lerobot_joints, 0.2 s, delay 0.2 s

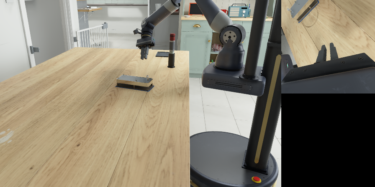R joints 5 52 75 37 74 77, 538 90 75, -18 60 -78, 96 -6 -27, 14. Torso joints 430. Base. Camera -123 1369 429, 44 -82 -38, -88 -47 0
{"j1.pos": 4.9, "j2.pos": 51.7, "j3.pos": 74.9, "j4.pos": 37.4, "j5.pos": 73.9, "j6.pos": 76.7, "grip.pos": 13, "t1.pos": 430.0, "forward.pos": 0.0, "left.pos": 0.0, "turn_left.pos": 0.0}

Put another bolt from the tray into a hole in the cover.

{"j1.pos": 12.5, "j2.pos": 49.6, "j3.pos": 74.6, "j4.pos": 28.9, "j5.pos": 71.4, "j6.pos": 85.8, "grip.pos": 16, "t1.pos": 430.0, "forward.pos": 0.0, "left.pos": -0.2, "turn_left.pos": 0.0}
